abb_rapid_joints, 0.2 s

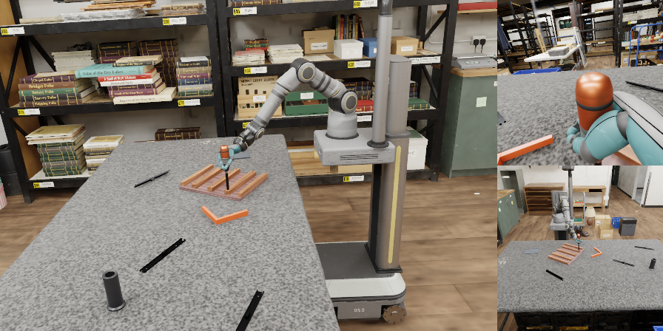R joints -30 46 -10 98 -33 -28 95, 583 291 137, 13 77 -62, 98 -18 -1, 0, tips 13 30 102, 17 38 104, 3 36 101. Torso joints 553. Base. Camera 423 1842 743, 4 -93 -36, -100 -2 -6
MoveAbsJ [-30.1,46.0,-10.2,97.8,-33.3,-28.3,94.8], vmax, fine, tool0;
g_MoveTo 0.0;
Set_thumb [12.8,30.1,101.5];
Set_index [17.2,38.0,103.5];
Set_middle [3.3,35.7,100.9];
Set_torso [553.1];
Set_base [0.0,0.0,0.0];

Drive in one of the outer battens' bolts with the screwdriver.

MoveAbsJ [-29.2,46.4,-9.1,97.8,-32.9,-28.2,93.8], vmax, fine, tool0;
Set_thumb [13.6,46.0,96.5];
Set_index [15.3,19.1,92.5];
Set_middle [4.0,34.0,100.1];
